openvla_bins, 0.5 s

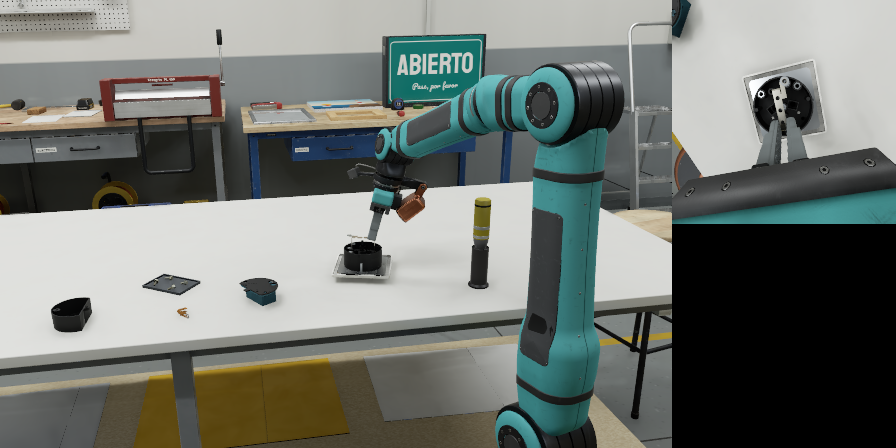R 90 25 1523, -23 92 32, 13 -30 95, 9. Camera 607, -2 -95 -32

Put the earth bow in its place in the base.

128 129 128 128 128 128 1
